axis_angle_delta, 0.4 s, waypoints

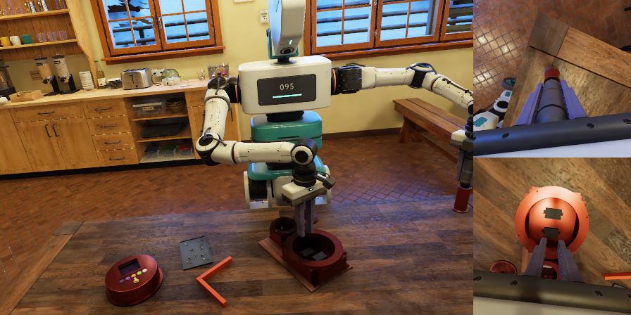R 464 7 117, -1 0 -100, 51 -86 0, 23. L 252 604 126, -1 0 -100, 86 51 0, 36. Base. Camera 1256 -121 718, -91 -7 -40, -3 99 -10

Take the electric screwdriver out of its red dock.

right position: -0.9 -6.9 0.6; rotation: 0.16 0.21 -0.97 16.0; gripper: 0.9
left position: 0.0 0.0 3.9; rotation: 0.68 -0.72 -0.13 0.2; gripper: 0.0
base: 0.0 0.0 0.0
